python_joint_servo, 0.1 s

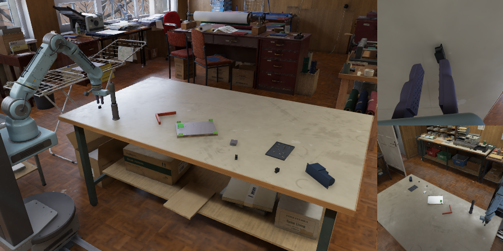R joints 7 39 3 104 -14 45 -28, 564 -48 808, -2 0 -100, -22 98 1, 22. Torso joints 429. Base. Camera -687 -1577 1543, 75 49 -44, 54 -84 -2
arm.servo_j([0.127, 0.676, 0.045, 1.812, -0.249, 0.788, -0.485])
arm.gripper.move(0.022)
torso.move(0.429)
base.move(0.000, 0.000, 0.000)

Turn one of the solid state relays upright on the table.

arm.servo_j([0.106, 0.700, 0.010, 1.760, -0.253, 0.892, -0.437])
arm.gripper.move(0.019)
